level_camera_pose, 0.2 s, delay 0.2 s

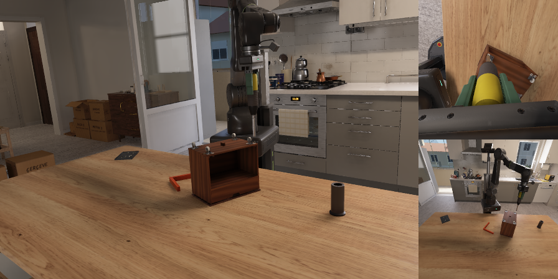R 143 128 1246, -1 100 0, -47 0 -88, 38. Base. Camera 503, -2 23 97, 100 7 0
R536532562499600500453500412038 B500500500

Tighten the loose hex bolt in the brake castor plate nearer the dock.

R536534562499600500453500412028
